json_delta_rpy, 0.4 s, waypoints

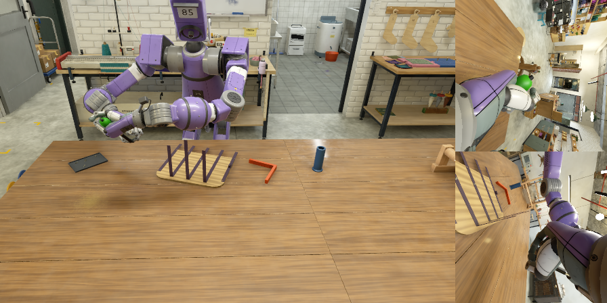R 514 -134 963, 60 34 -73, -21 94 27, 0, tips 18 39 107, 20 51 108, 7 45 63, -10 44 56. L 622 -196 1119, -21 -94 26, -70 33 63, 0, tips 35 -64 103, 20 -38 67, 5 -38 67, -10 -35 60. Base. Camera 1486 408 1547, -85 -15 -50, -18 98 2

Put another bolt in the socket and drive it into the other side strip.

{"right": {"position": {"x": -1.7, "y": -0.8, "z": 1.6}, "rotation": {"roll": -3.1, "pitch": 8.3, "yaw": 0.4}, "thumb": {"thumb_x": 2.0, "thumb_y": 11.0, "thumb_z": -7.0}, "index": {"index_x": 1.2, "index_y": -10.7, "index_z": -7.3}, "middle": {"middle_x": 0.0, "middle_y": 0.3, "middle_z": 0.2}, "ring": {"ring_x": 0.0, "ring_y": -0.2, "ring_z": 0.4}}, "left": {"position": {"x": 0.0, "y": 0.0, "z": -0.1}, "rotation": {"roll": 0.3, "pitch": 0.4, "yaw": -0.1}, "thumb": {"thumb_x": -0.7, "thumb_y": -1.3, "thumb_z": -0.8}, "index": {"index_x": 1.1, "index_y": -8.9, "index_z": -9.2}, "middle": {"middle_x": -0.1, "middle_y": -7.8, "middle_z": -6.4}, "ring": {"ring_x": -0.9, "ring_y": -9.1, "ring_z": -7.7}}, "base": {"forward": -0.1, "left": 0.2, "turn_left": 0.0}}
